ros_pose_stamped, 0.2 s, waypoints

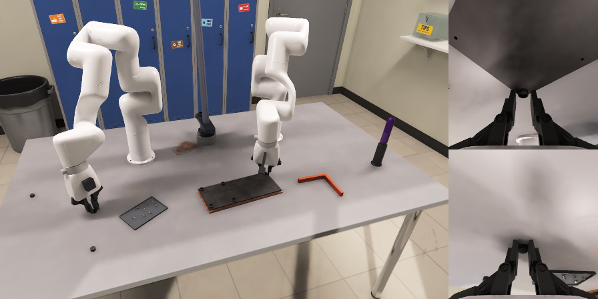R 365 -534 29, 17 12 -98, -58 82 0, 16. L 360 158 47, -17 12 -98, -57 -82 0, 24. Camera 1318 -363 816, -80 28 -54, 32 95 2
right_pose: {position: {x: 0.3652, y: -0.5345, z: 0.0288}, orientation: {x: -0.302, y: 0.948, z: 0.032, w: 0.100}}
right_gripper: {position: 0.0156}
left_pose: {position: {x: 0.3595, y: 0.1581, z: 0.0465}, orientation: {x: -0.949, y: 0.297, z: 0.102, w: 0.032}}
left_gripper: {position: 0.0238}

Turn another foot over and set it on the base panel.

right_pose: {position: {x: 0.3681, y: -0.5244, z: 0.0428}, orientation: {x: -0.304, y: 0.946, z: 0.048, w: 0.102}}
right_gripper: {position: 0.0094}
left_pose: {position: {x: 0.3615, y: 0.1563, z: 0.0596}, orientation: {x: -0.949, y: 0.299, z: 0.095, w: 0.018}}
